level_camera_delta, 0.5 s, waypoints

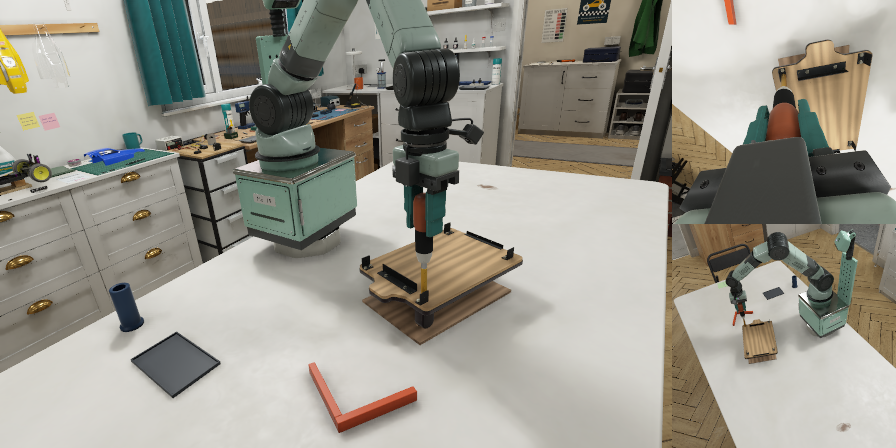R 121 281 602, 0 100 0, -55 0 83, 34. Camera 517, -3 41 91, 100 8 0

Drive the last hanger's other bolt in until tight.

R500507500499500500490
